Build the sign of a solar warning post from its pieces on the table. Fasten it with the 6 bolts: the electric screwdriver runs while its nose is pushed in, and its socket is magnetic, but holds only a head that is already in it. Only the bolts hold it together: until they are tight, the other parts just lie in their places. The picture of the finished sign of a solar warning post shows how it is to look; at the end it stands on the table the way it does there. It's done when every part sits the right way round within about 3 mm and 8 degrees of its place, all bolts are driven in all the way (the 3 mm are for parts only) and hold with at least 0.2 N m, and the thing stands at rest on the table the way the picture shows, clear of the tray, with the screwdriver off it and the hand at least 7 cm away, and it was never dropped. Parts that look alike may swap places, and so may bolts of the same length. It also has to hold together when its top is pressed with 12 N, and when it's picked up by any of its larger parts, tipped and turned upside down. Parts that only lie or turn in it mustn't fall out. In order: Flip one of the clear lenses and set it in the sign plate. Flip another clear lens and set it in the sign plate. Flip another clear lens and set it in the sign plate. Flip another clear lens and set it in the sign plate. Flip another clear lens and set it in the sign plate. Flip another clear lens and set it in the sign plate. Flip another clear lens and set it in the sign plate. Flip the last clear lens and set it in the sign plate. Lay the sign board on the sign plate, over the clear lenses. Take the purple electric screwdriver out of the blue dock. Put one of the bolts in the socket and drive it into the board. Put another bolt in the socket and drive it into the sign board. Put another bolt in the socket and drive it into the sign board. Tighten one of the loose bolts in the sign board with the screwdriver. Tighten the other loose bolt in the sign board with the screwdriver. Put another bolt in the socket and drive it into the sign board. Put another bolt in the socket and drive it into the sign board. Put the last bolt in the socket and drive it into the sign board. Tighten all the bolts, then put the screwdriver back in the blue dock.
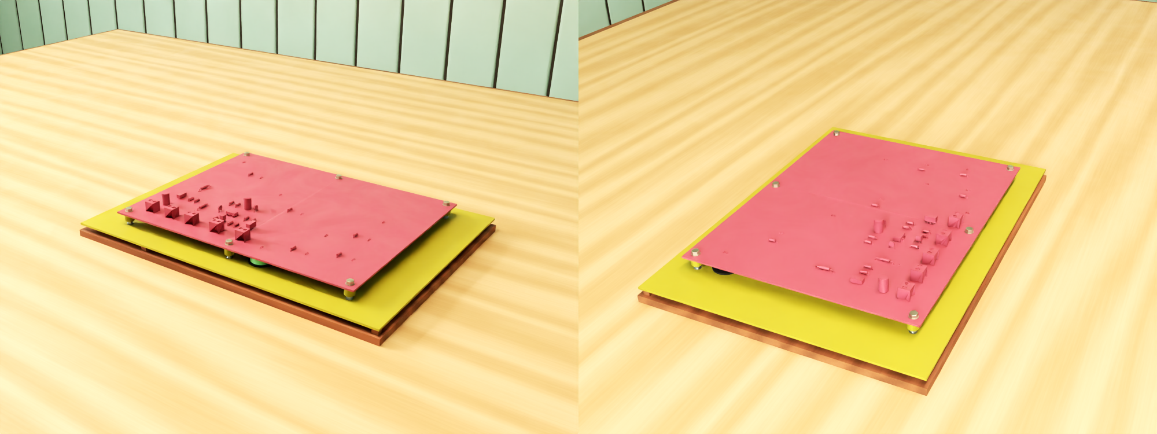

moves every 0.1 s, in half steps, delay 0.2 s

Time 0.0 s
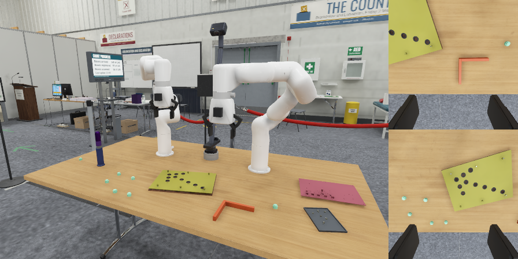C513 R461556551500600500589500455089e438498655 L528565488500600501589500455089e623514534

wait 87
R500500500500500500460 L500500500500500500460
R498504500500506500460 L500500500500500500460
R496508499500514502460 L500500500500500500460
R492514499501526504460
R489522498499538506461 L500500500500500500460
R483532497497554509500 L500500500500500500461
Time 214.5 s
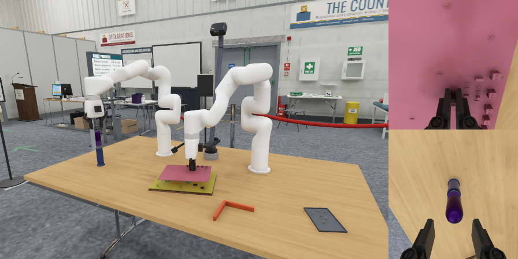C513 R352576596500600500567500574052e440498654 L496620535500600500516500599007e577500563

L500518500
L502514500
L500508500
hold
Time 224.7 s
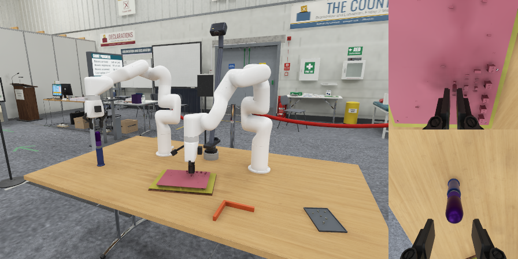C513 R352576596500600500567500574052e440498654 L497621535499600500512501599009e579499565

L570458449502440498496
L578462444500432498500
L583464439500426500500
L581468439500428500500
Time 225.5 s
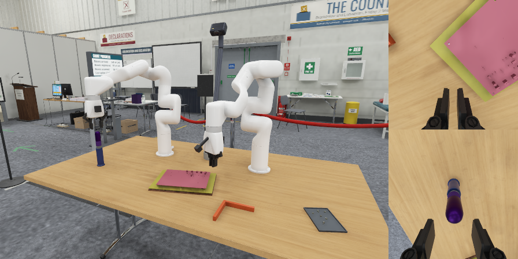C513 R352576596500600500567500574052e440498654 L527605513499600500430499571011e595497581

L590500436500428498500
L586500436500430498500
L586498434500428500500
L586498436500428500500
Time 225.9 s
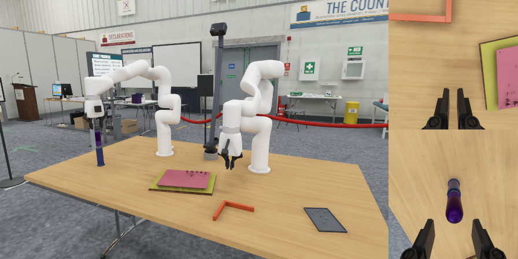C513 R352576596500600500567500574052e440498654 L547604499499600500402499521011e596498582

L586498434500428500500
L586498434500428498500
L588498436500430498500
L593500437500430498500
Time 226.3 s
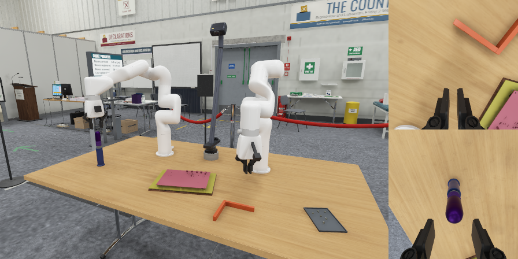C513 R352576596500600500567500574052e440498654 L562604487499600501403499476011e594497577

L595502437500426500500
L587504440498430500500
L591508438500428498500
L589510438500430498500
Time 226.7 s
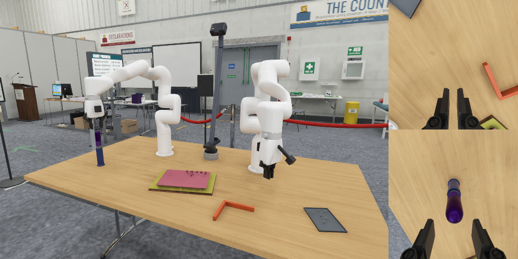C513 R352576596500600500567500574052e440498654 L581604474499600501427500432011e593497568

L588512434500428500500
L588514434498428500500
L583518439500430500500
L576516446500436498500
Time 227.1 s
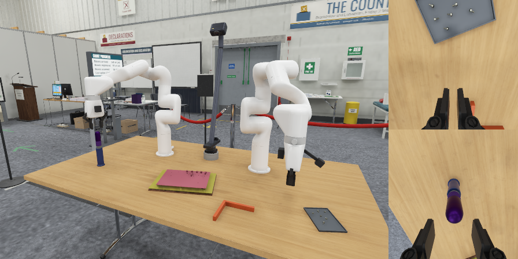C513 R352576596500600500567500574052e440498654 L599606461499600501470500405011e595499555

L567516452500444498500
L552512461498456500500
L534506474498472500500
L524502484500482500500
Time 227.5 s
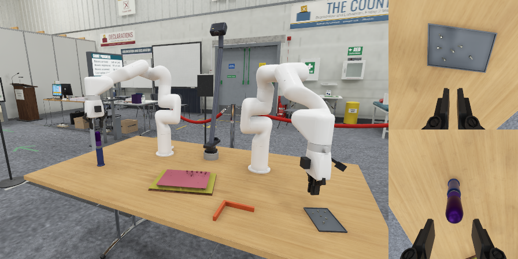C513 R352576596500600500567500574052e440498654 L615610450499600501516501401011e597503544

L511502492500492498500
hold
hold
hold
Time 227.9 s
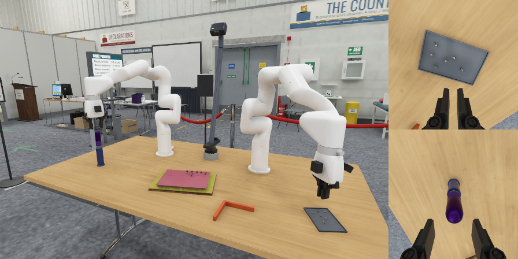C513 R352576596500600500567500574052e440498654 L619610448500600500524500403011e598504542

hold
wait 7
R500504500
R500510500
R500522502
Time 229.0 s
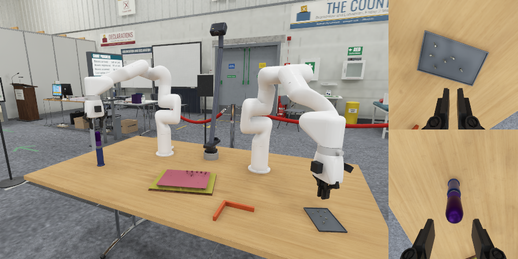C513 R352577596500600500567500574052e440498654 L618610448500600500524500403011e598503542

R500530502
R500540500
R500546498
R498546500
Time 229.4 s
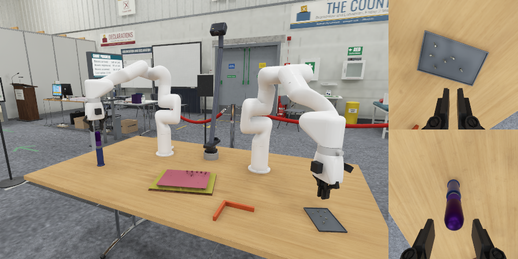C513 R352582596500600500567500574052e439498653 L618610448500600500524500403011e598503542

R498542500
R500530500
R502520500
R500508500
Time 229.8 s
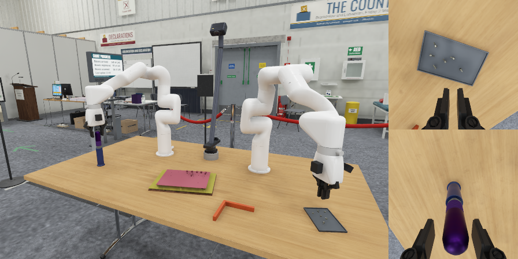C513 R352591596500600501567499574052e438497650 L618610448500600500524500403011e598503542

R502504500
hold
R500500500500500500460
R500500500500500500460
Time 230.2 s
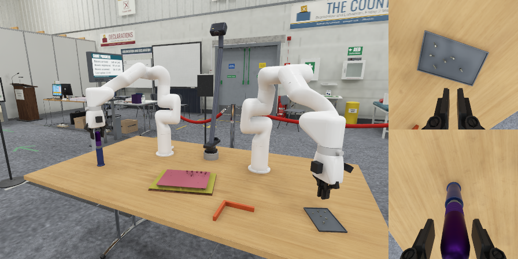C513 R352592596500600500567500574052e438497650 L618610448500600500524500403011e598503542

R500500500500500500460
R500500500500500500460
R500500500500500500460
R500500500500500500467
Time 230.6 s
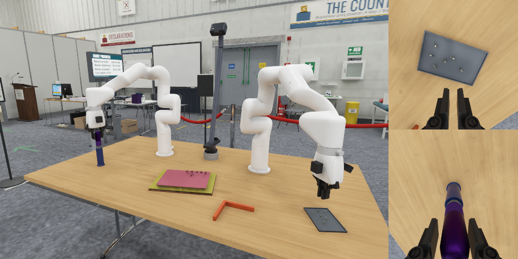C513 R352592596500600500567500574032e438497650 L618610448500600500524500403011e598503542

hold
hold
hold
hold
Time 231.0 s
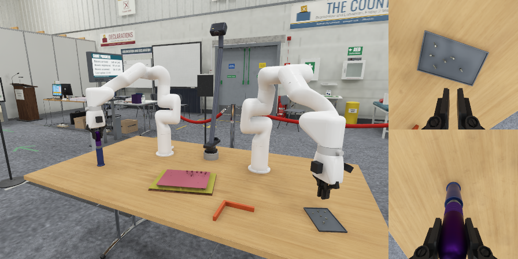C513 R352592596500600500567500574032e438497650 L618610448500600500524500403011e598503542

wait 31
L500500500500500500503
R500494500 L500504498500494502503
R500486498 L499508494498488502503
R498470498 L501518492496478503496
R498454500 L500526486496466503500
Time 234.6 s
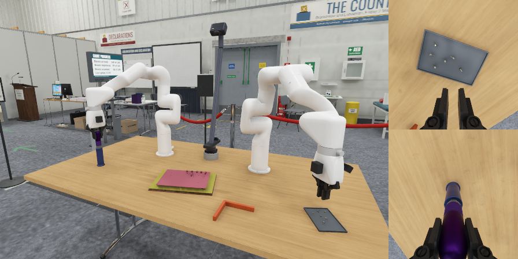C513 R352591596500600501567499574031e438497650 L618611447499600500528500404014e598504541

R500436500 L497540482497452507500
R502422500 L494548477495442507500
R502408498 L496552476493440507500
R500400498 L494552479493446507500
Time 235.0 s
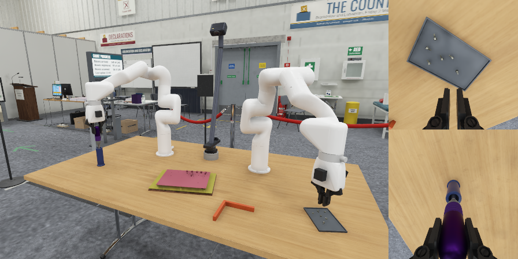C513 R352577596500600500567500574031e440498654 L618620443496600496561499421009e598506536

R509402492500496500500 L499546484495458505500
R519404491500490500500 L498540488497468505500
R537420481500482500500 L497528492498482502500
R556434470500476500500e504504526 L499518496
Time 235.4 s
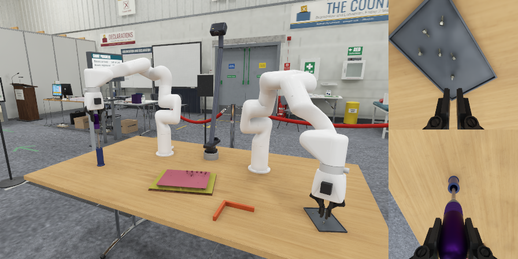C513 R354560595499600500565500576031e441498657 L617628440494600492579500439009e597510530

R575452463502468500500 L498508498500498500500
R588462458502462500500
R600474454500460498500 L500500500
R600478454500460498500
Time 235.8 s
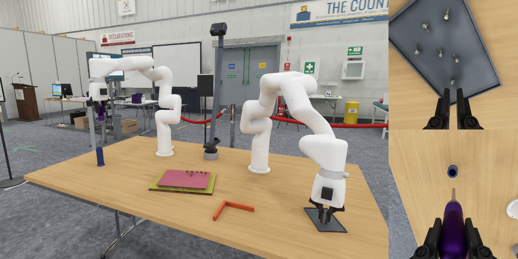C513 R368550588499600500547500588031e443499663 L617630440493599492582501442009e597511529

R600484454500460498500
R599490452500458500500e495506519
R601494450500458500500
R599496452500460500500
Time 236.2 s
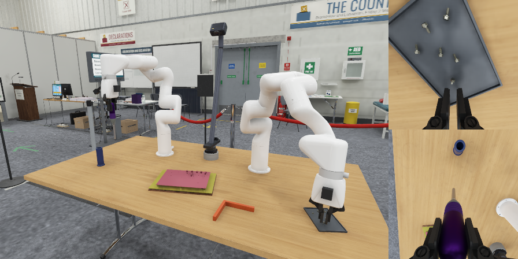C513 R388547579499600500520500598031e444500668 L617630440494599492582501442009e597511529

R600498454500460498500
R600498454500458500500
R603500452500458500500
R605500449500458500500e487496482
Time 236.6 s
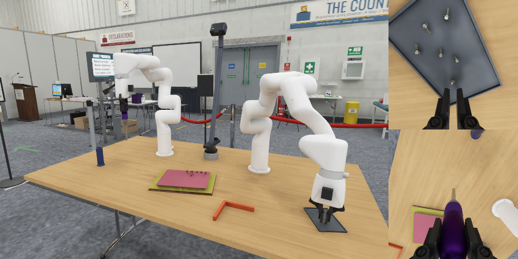C513 R408546570500600500492500600031e443500669 L617630440494599492582501442009e597511529

R601498450500460500500
R601492450500460498500
R603494450500460500500
R601496450500460500500
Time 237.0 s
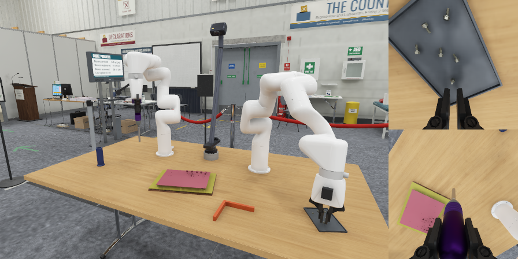C513 R430546559500600500463500593031e441499664 L617630440494599492582501442009e597511529

R605504449500458500500
R601508452500458500500
R595514453498460498500
R596522455498460498500
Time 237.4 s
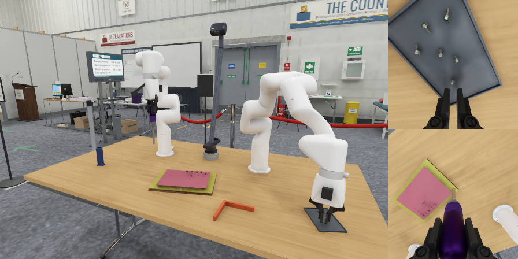C513 R451547549499600500437499578031e443497654 L617630440494599492582501442009e597511529

R596532455500460500500
R600536454500458500500
R590540456500460500500
R582540457498464500500
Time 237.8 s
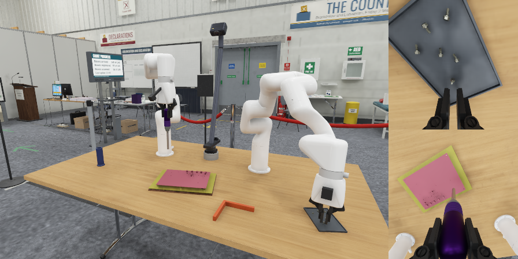C513 R471553540499600500418499557031e447497644 L617630440494599492582501442009e597511529

R567536466498472500500
R549530477500480500500
R526520485500488498500
R511514492500494498500
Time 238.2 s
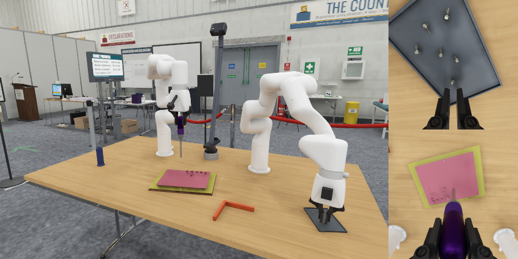C513 R485560533499600500408499538031e451498634 L617630440494599492582501442009e597511529

R504506497
hold
hold
hold
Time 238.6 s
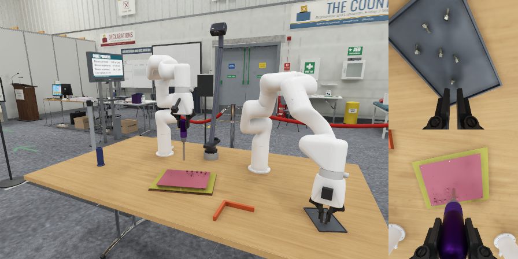C513 R487563532500600500407500536031e451498633 L617630440494599492582501442009e597511529

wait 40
L500500500498504500500
L500500502496508503500
L503502506497514505500
L506504509495520505500
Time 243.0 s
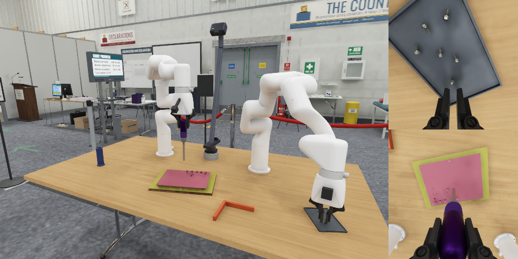C513 R486563532500600500407500536031e451498633 L617630440493599491581500441009e598511529

L506506511495524505500
L504504510495520505500
L503502504494512503500
hold
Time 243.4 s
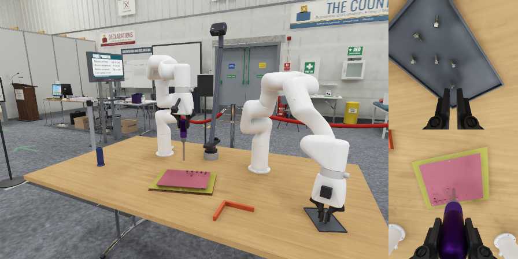C513 R486563532500600500407500536031e451498633 L618631442488599489571501430009e600510530

L500502502500502500500
hold
hold
hold
hold
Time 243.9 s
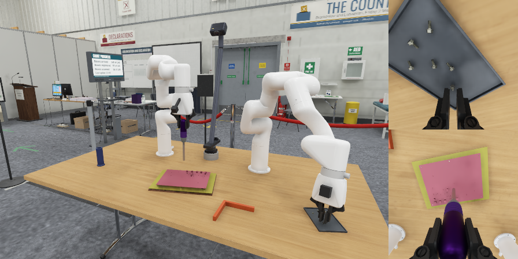C513 R486563532500600500407500536031e451498633 L618631442487598488569500427009e601510530

L500502500
L498504498
L495508497e510504496
L493508493
L497506494
L495504495
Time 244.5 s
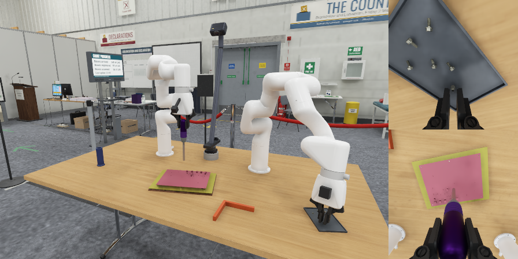C513 R486563532500600500407500536031e451498633 L618633441488599488569500427009e602511529

L497504496
L495506497500500502500
L495504497
L498504498
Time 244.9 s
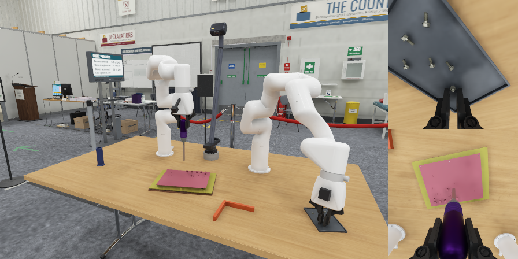C513 R486563532500600500407500536031e451498633 L617634440487598488569500427009e602512528

L500500500
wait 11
L502502500
L502502500500500500491
hold
hold
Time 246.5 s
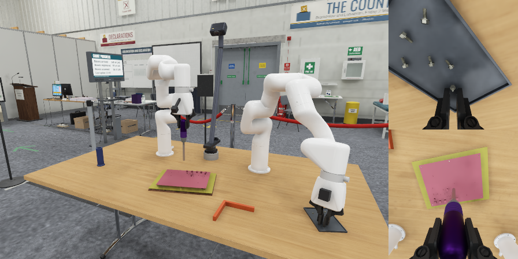C513 R486563532500600500407500536031e451498633 L617634440487598488569501427009e602512528

hold
hold
hold
hold
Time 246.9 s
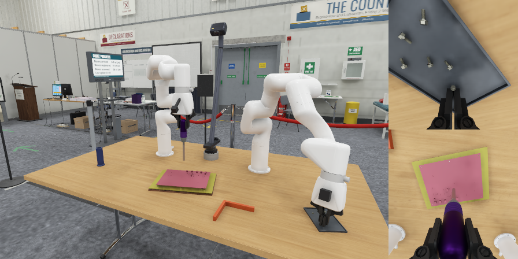C513 R486563532500600500407500536031e451498633 L617634440487598488569501427002e602512528

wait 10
L500500500
L498494500
L496486503500504500500
L491476506498512500500
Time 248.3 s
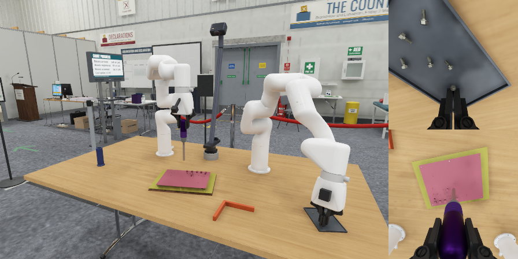C513 R486563532500600500407500536031e451498633 L617633441486598488569501427002e602512528

L482468513498522502500
L468464524499536504500
L457460532499550506500
L444460540497564509500
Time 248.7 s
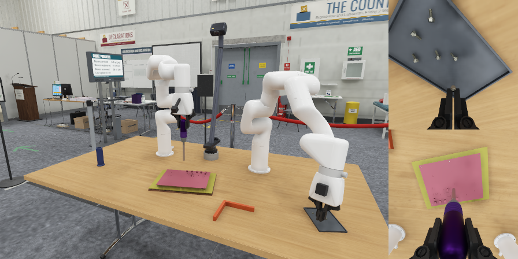C513 R486563532500600500407500536031e451498633 L613628443484598489557500418002e601508533

L435462548494574511500
L428464551492580514500
L426468553491580516500
L424470554487580517500
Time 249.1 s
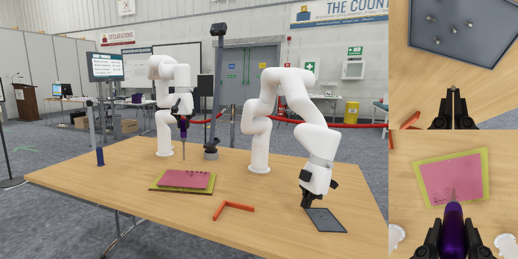C513 R486563532500600500407500536031e451498633 L600620452473596496511498401002e600504542

L424474556485580519500
L424480554483578519500
L423488558479578522500
L424494556477576522500
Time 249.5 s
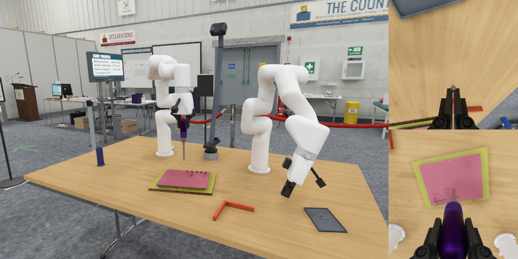C513 R486563532500600500407500536031e451498633 L585614463462592504456486411002e598500550

L422498556476576524500
L422498554474574527500
L421502558472572527500
L421500558468572528500
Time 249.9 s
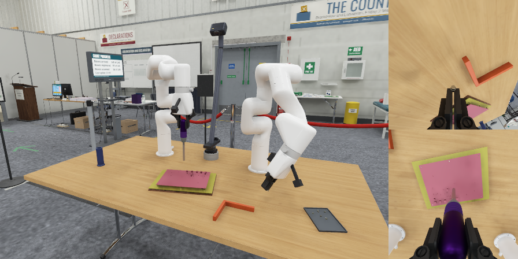C513 R486563532500600500407500536031e451498633 L569614475451586511422463449002e595499554

L423500558467570530500
L426498555465568532500
L427498557463566533500
L424496556461564535500
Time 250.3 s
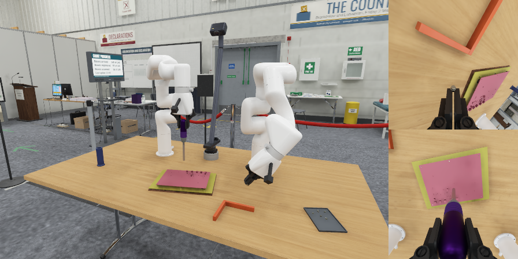C513 R486563532500600500407500536031e451498633 L553614486441579519420440502002e593498558

L424498554459562535500
L424498554460560537500
L423500558456558538500
L423504558454556540500
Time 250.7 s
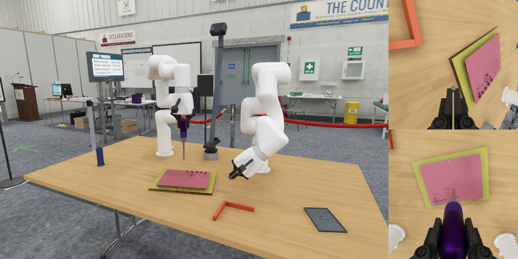C513 R486563532500600500407500536031e451498633 L537613498433570526449431551002e591498559

L425506558454554540500
L426510555453552543500
L422512554451550545500
L422514554449548545500
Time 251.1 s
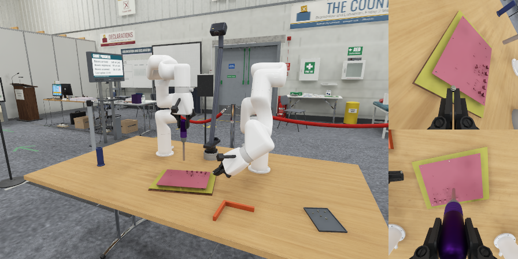C513 R486563532500600500407500536031e451498633 L521614509426559532494446584002e589499557

L422512554451544543500
L426510553456536538500e491512461
L429508549463528533500
L433506544472520525500
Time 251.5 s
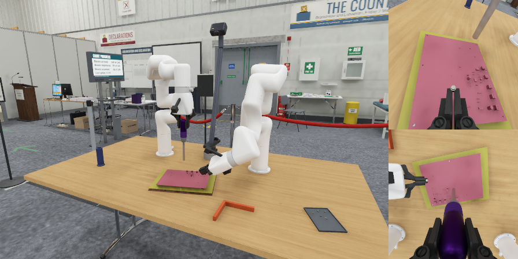C513 R486563532500600500407500536031e451498633 L506617520421548538533481592002e587501549

L439504535481514518500
L450502529
L465500520496502503500
L476498512
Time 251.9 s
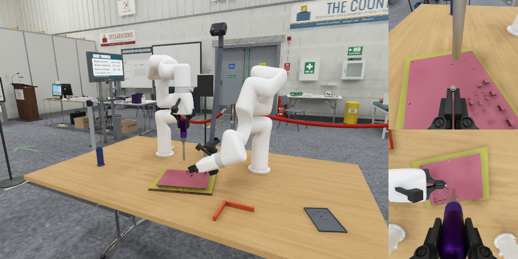C513 R486563532500600500407500536031e451498633 L493618528419543540544499590002e584504543

L487498504
hold
L498500502
hold
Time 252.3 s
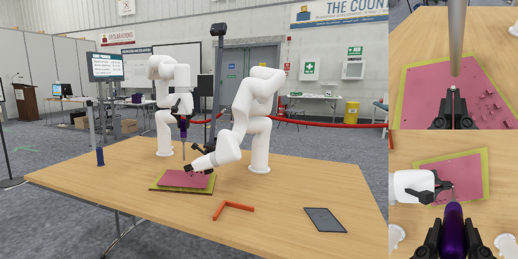C513 R486563532500600500407500536031e451498633 L490617530419543540544500590002e583504543

hold
hold
hold
hold
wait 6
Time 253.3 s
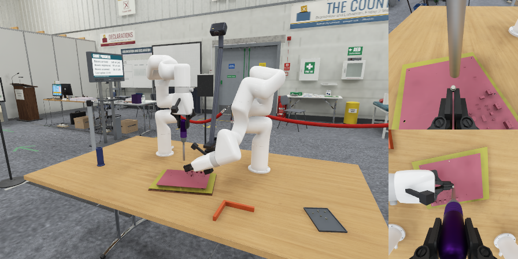C513 R486563532500600500407500536031e451498633 L490617530419543540544500590002e583504543

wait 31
R500504500
R500510500
R500518500
R502520498
R502520500
R500514500
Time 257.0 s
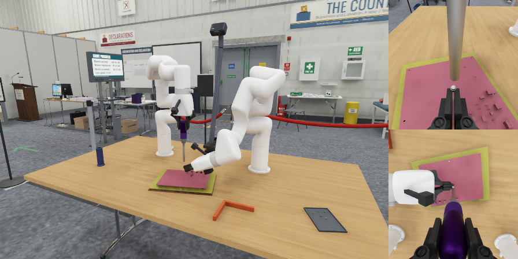C513 R487566532500600500407500536031e451498633 L490617530419543540544500590002e583504543

L500498500
R500500500
hold
hold
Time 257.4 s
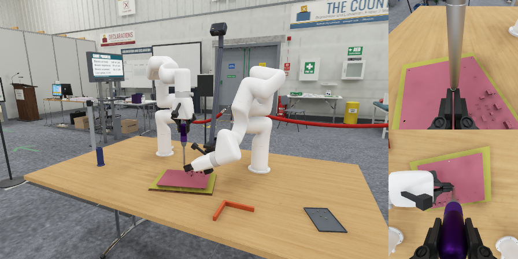C513 R487568532500600500407500536031e451498633 L490617530419543540544500590002e583504543

R500498500
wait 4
R502498498
R501498496
hold
hold
